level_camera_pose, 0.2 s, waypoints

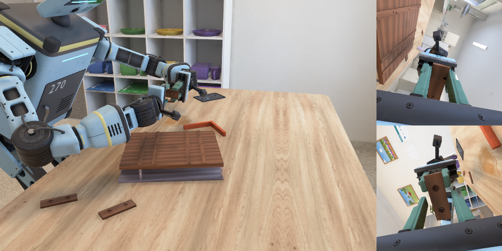R -85 333 1121, 25 0 97, -13 99 4, 46. L -52 336 1133, -25 1 -97, 14 -99 -4, 29. Base. Camera 1286, 0 38 93, 100 1 0
R479583530525500597487599504046 L487584533475501403514401496029 B500500500

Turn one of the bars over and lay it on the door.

R479583531 L487584533475501403514401496000
